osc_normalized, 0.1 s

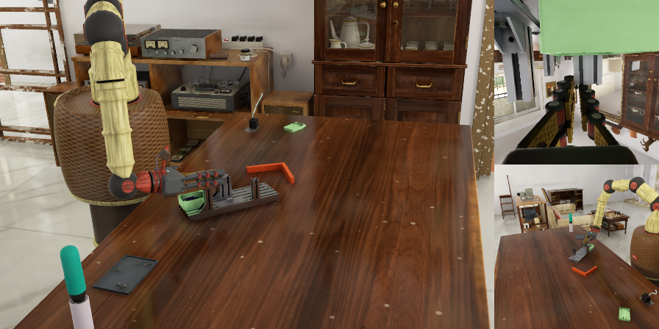R 502 -285 101, 70 70 -15, -71 71 -2, 6. Base. Camera 1088 -1768 809, -29 87 -39, 95 30 -4

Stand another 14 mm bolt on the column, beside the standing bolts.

[0.000, 0.000, 0.000, 0.000, 0.000, 0.000, 0.82, 0.000, 0.000, 0.000]
